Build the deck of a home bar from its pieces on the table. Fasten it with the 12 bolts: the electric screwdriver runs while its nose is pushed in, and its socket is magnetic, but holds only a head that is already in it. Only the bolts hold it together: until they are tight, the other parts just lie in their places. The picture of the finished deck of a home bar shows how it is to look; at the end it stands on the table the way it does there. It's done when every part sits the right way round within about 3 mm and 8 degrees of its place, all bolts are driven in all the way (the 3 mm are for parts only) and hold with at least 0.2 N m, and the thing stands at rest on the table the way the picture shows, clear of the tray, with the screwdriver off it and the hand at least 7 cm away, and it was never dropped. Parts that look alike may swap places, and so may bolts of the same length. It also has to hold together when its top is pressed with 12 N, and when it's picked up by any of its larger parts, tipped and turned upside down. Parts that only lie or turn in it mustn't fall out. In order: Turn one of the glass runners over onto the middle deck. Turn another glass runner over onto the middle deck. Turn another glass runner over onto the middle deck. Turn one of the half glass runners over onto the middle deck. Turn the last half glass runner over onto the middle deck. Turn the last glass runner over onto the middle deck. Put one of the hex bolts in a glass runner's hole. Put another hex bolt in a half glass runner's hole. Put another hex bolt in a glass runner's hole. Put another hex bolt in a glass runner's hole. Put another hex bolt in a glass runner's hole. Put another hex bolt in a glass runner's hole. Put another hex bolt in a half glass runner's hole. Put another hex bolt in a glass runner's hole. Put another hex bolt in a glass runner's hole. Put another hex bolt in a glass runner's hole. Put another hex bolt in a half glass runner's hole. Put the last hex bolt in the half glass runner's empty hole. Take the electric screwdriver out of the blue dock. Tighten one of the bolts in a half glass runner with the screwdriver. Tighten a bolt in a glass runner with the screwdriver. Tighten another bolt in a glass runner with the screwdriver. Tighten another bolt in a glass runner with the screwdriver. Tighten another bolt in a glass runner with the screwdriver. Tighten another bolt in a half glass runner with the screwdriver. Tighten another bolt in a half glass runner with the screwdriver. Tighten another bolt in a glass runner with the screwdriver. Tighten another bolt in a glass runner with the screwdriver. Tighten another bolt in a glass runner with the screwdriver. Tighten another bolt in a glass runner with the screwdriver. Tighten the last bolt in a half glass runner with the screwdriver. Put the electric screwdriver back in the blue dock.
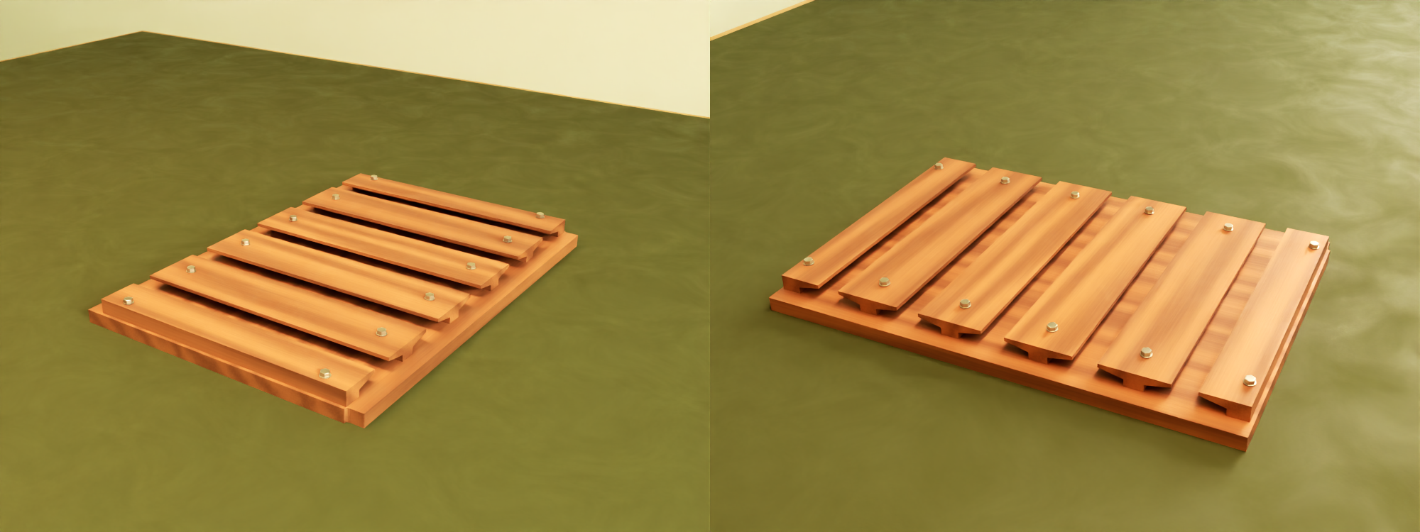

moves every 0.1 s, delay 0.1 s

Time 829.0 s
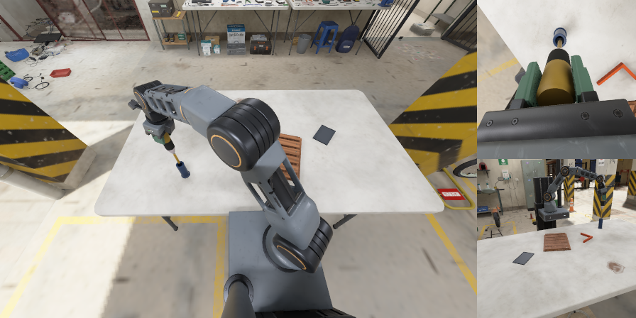C557 R426621347475597506526500597037e502555290

R500516500
R500525501
R500534500
R501539499
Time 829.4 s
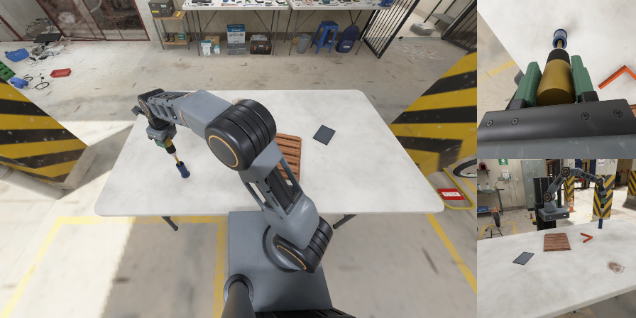C557 R425629347475597506526500597037e500556291

R502536499
R502528499
R501519500
R500511500
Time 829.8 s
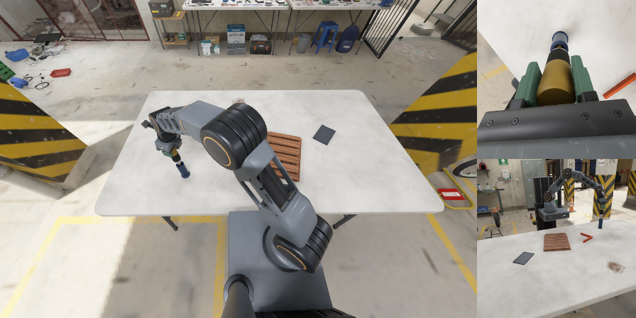C557 R426644346475597506526500597037e497560294

R501507499
R501504499
R500503499
R500502500
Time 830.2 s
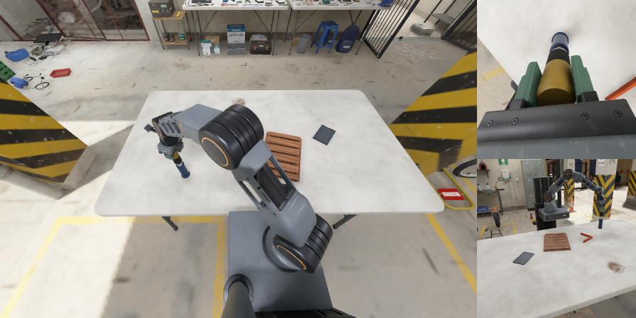C557 R426648346475597506526500597037e496561295

R500501500
hold
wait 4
R501500500500500500525
hold
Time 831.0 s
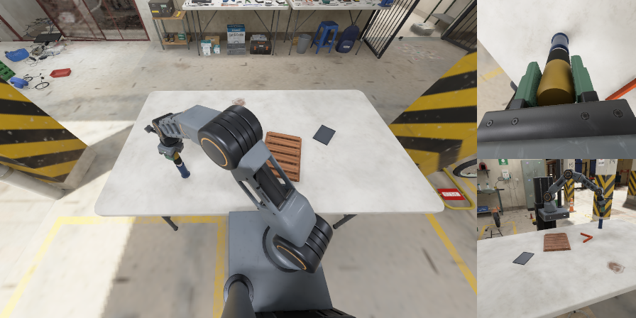C557 R425649347475597506526500597037e496562295

hold
hold
hold
hold
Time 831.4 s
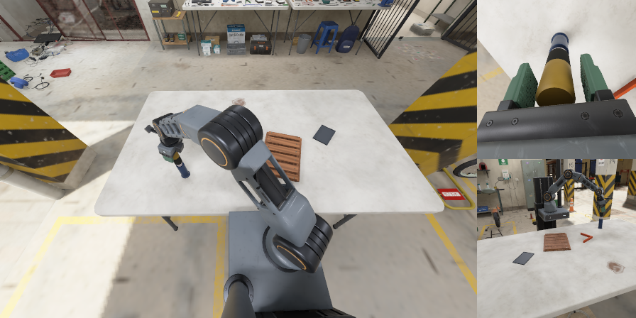C557 R426649347475597506526500597062e496562295

R500499500
R500493500
R500486500
R500479500
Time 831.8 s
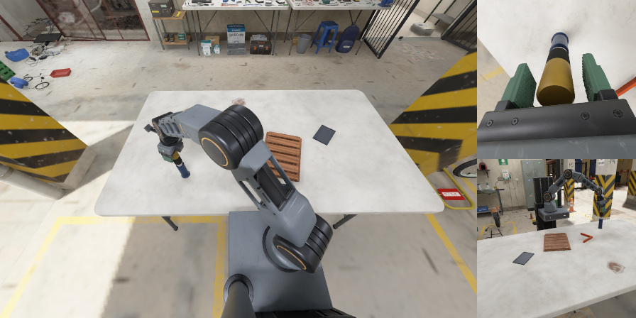C557 R426647347475597506526500597062e496561295

R500473500
R500468500
R500463500
R500460499
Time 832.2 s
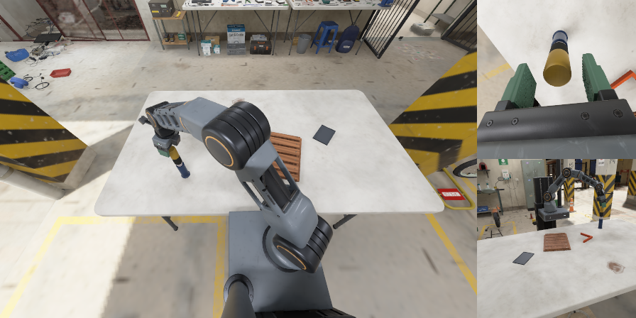C557 R425636347475597506526500597062e499558293

R500463499
R500478499
R500493500
hold
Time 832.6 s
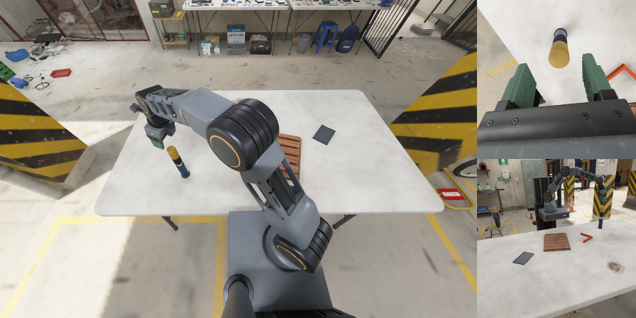C557 R425624346475597507526500597062e501555290

hold
R500500500
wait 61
R495500495500499500500
R484499485500496500500
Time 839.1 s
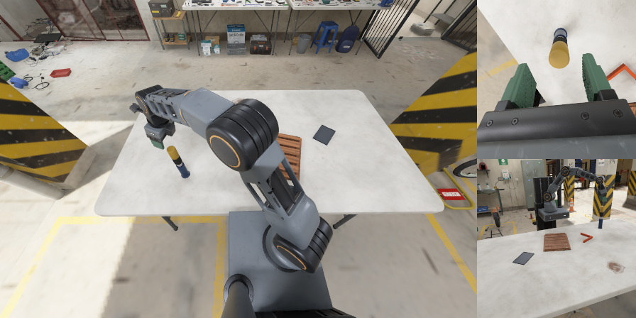C557 R425624346475597506526500597062e501555290

R473499473500493500500
R466500464500490500500
R464500459500489500500
R464500457500489500500
